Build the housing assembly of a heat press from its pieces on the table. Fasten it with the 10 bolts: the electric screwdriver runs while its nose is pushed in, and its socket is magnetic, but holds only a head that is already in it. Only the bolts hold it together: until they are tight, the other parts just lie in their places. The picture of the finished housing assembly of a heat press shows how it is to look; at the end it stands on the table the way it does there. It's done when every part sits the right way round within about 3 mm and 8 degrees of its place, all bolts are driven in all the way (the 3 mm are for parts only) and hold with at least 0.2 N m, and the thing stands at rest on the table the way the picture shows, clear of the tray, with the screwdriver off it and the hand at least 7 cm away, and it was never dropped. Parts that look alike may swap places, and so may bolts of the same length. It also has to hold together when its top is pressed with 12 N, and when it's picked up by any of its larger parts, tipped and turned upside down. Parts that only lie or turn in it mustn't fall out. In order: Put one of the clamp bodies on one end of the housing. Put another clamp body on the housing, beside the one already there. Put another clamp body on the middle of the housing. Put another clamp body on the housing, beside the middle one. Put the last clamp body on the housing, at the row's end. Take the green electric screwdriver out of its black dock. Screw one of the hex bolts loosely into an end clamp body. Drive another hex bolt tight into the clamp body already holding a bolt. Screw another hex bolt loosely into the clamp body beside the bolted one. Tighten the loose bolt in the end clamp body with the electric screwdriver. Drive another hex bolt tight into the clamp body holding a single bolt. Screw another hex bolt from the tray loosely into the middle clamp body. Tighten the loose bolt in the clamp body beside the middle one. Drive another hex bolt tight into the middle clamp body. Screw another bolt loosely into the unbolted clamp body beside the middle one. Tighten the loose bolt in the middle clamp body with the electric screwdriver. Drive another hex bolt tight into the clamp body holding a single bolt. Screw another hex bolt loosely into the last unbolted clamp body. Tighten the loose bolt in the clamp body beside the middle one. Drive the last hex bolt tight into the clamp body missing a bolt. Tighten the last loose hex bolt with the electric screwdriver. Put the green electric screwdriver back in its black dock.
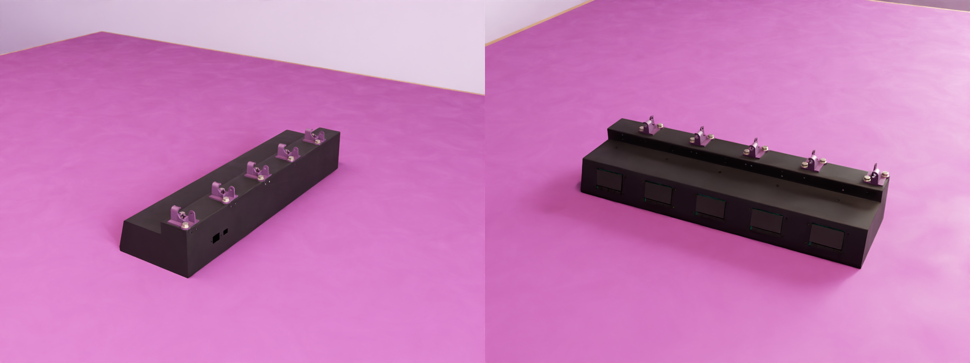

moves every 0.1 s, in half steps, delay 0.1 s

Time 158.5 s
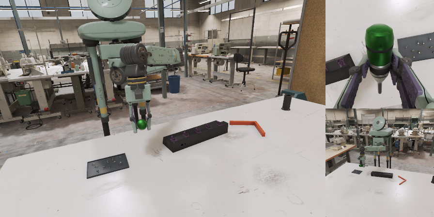C520 R478567398502599490401500483037e514518485

hold
hold
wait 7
R502506500
R504518499
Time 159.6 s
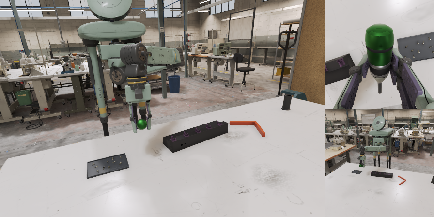C520 R478567398502599489401500483037e514518485

R506530501
R504532501
R504528499
R502522500
